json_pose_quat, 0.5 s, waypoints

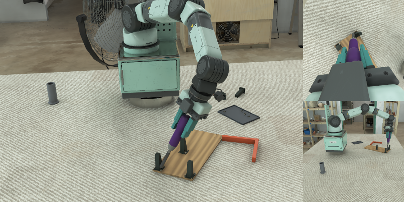R 601 88 168, -7 -42 -90, -73 -60 33, 35. Camera 1819 -7 840, -91 0 -42, 3 100 -4
{"arm": {"position": [0.601, 0.088, 0.168], "rotation": [0.212, 0.892, -0.396, 0.055], "gripper": 0.035}}

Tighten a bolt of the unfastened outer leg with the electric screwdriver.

{"arm": {"position": [0.601, 0.088, 0.169], "rotation": [0.213, 0.892, -0.396, 0.055], "gripper": 0.025}}
